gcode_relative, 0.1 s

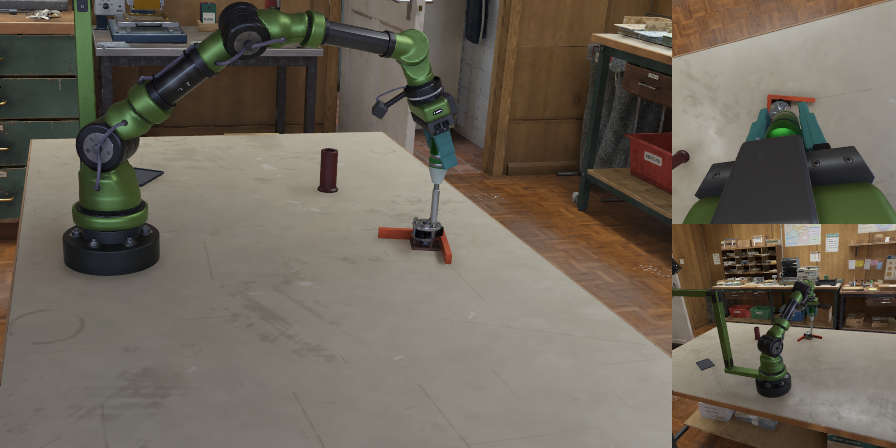R 610 -53 186, 38 0 -93, -2 -100 -1, 41. Camera -49 -1558 633, 27 90 -34, 96 -27 5

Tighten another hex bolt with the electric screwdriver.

G91 G1 X0.2 Y1.0 Z0.0 A0.1 B-0.2 C0.0 S1.0
